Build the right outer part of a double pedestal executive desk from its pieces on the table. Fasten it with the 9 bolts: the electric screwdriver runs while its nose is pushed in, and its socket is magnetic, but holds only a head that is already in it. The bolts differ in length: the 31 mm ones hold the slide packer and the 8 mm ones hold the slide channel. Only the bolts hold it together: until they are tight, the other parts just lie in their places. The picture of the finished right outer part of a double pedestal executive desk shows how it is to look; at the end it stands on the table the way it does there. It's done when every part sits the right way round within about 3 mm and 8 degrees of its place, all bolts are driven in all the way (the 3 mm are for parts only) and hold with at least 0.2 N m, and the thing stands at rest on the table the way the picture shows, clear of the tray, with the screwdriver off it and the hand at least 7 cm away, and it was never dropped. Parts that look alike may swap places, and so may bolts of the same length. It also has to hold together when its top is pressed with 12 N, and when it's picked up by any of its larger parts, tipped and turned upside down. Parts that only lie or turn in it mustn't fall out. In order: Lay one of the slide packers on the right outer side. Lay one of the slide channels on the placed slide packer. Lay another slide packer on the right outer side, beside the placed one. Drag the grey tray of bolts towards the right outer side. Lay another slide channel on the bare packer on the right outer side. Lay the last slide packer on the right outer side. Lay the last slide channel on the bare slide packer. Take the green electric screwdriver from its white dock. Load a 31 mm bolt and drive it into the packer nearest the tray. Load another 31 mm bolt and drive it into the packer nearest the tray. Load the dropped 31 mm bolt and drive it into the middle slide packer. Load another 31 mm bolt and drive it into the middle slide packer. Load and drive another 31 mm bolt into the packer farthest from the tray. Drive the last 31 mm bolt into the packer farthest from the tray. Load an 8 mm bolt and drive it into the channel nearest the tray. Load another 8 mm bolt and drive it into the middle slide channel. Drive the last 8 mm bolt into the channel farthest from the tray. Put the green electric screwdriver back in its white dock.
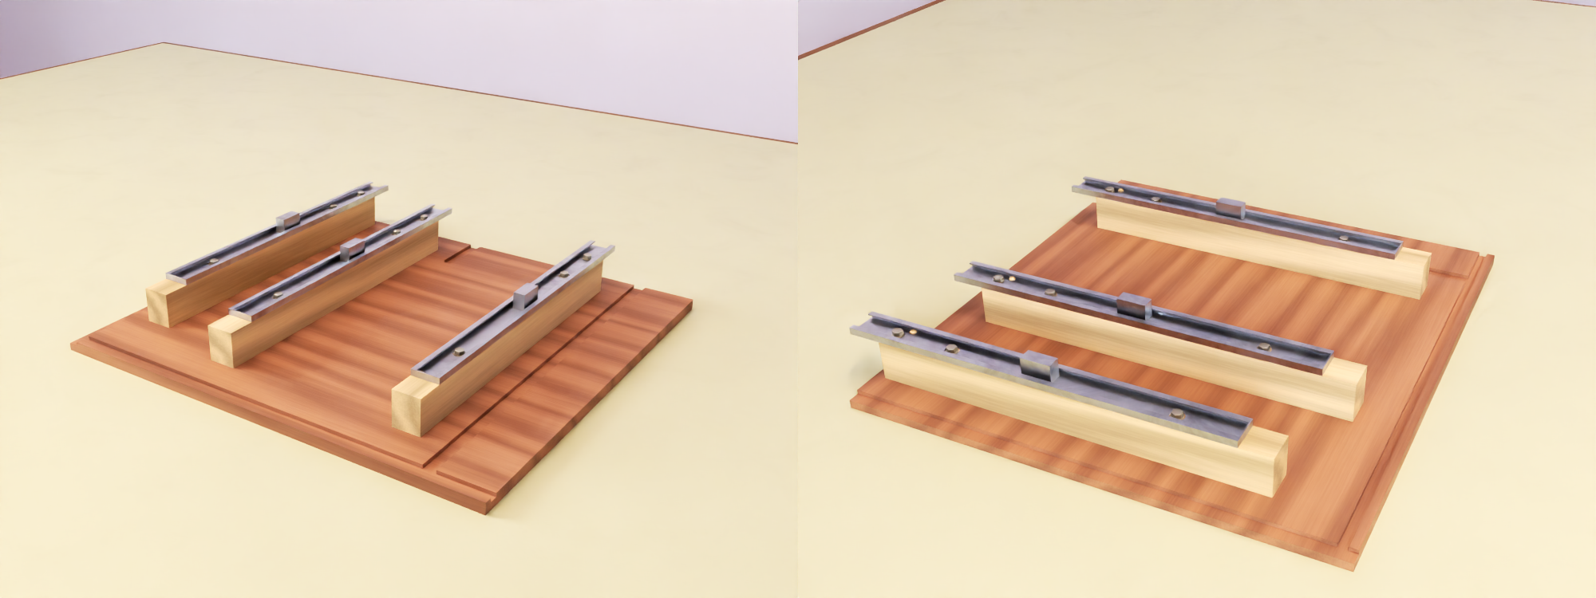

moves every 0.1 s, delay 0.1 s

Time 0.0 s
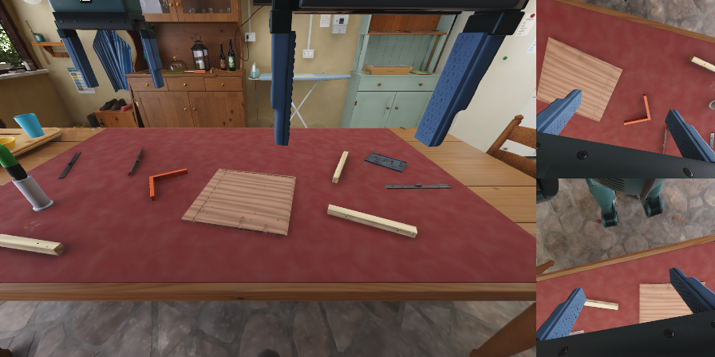C534 R518516291499600500400499501110e585496291 L435515353499600500400499500110e413495290 E500534

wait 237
R500499500 L500499500
R500495500 L500495500e500495500
R500488500e500488500 L500488500e500488500
R500481500e500480500 L500481500e499480500
R500476500e500475500 L500476500e499475500
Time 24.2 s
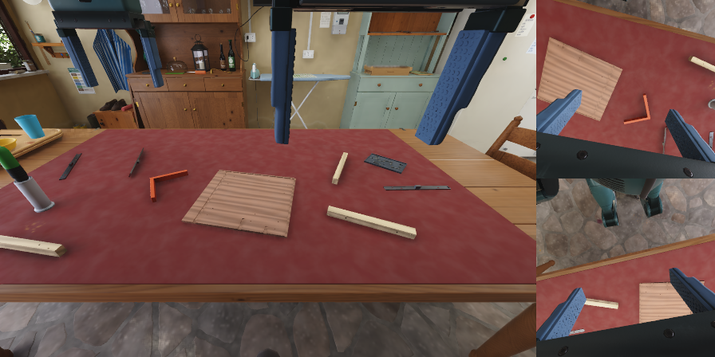C534 R518515292499600500400499501110e585494291 L435515353499600500400499500110e413493290 E500534

R500472500e500471501 L500472500e499471500
R500470500e501469501 L500470500e498469501
R500471500e501468503 L500471500e496468501
R500475500e502470504 L500474501e494470502
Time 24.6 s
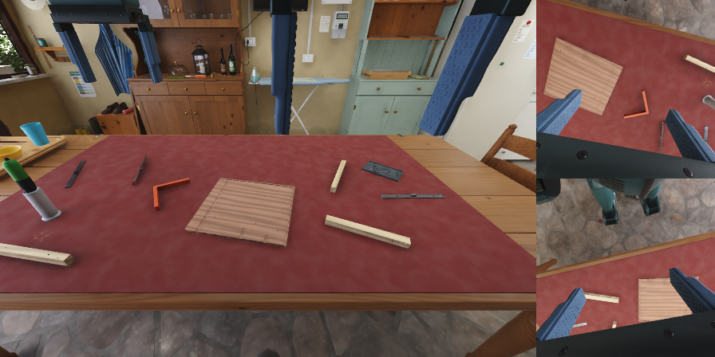C534 R518513292499600500400499501110e584492290 L435512353499600501400499500110e415491289 E500534

R500479500e503474505 L500478501e492474503
R500485500e503480506 L501485501e491480503
Re503489506 L500493501e492488503
R500499500
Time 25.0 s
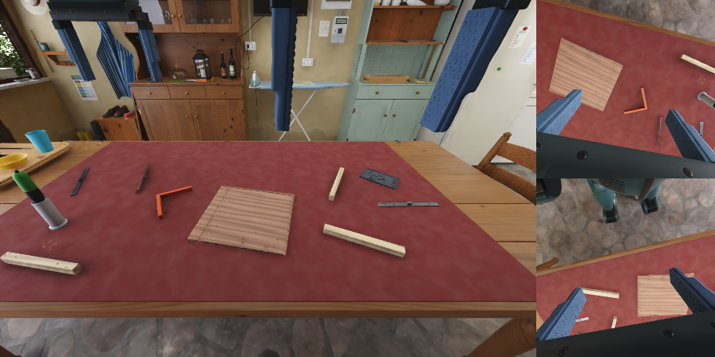C534 R518514292499600500400499501110e585494291 L435514353499600501400499500110e413493290 E500534

hold
hold
hold
hold
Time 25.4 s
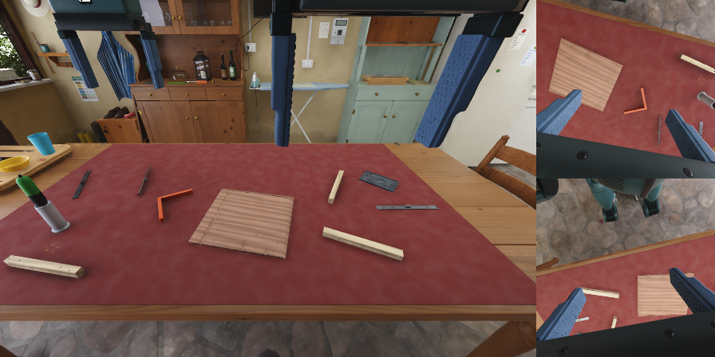C534 R518516292499600500400499501110e585496291 L435515353499600500400499500110e413495290 E500534

E500506
E500523
E500540
E500545
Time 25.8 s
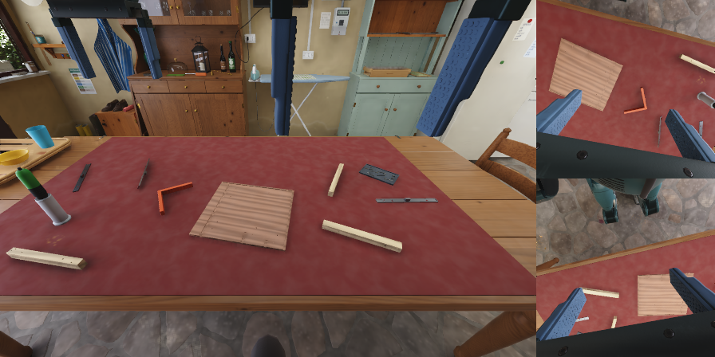C538 R518514292499600500400499501110e585494292 L435514354499600500400499500110e413493291 E500538

E500533
hold
hold
hold
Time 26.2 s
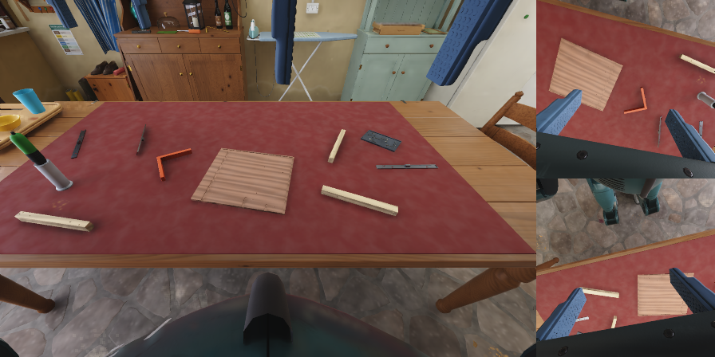C544 R518513294499600501400499501110e585492293 L435512355499600500400499500110e413491292 E500544

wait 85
E496503
E477502
E445499
E413496
E394492
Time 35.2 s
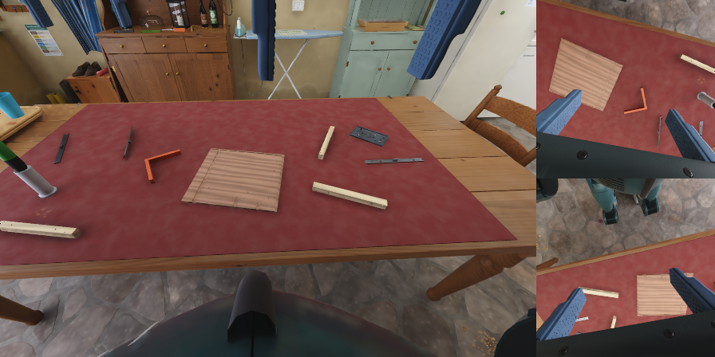C544 R509512295499600500401499487110e576492304 L419512345499600500401499487110e405491280 E492544

E393491
E412492
E445495
hold
